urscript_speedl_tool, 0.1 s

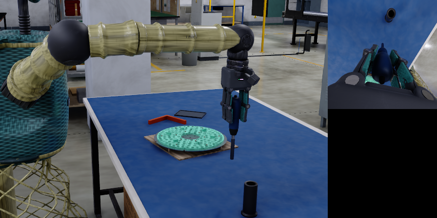R 217 377 1258, -1 100 2, -96 0 -28, 34. Base. Camera 646, 0 27 96, 100 0 0

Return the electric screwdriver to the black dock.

speedl(in_tool([0.208, 0.007, -0.003, 0.00, 0.00, 0.00]), a=5)
rq_move(200)
set_base([0.000, 0.000, 0.00])
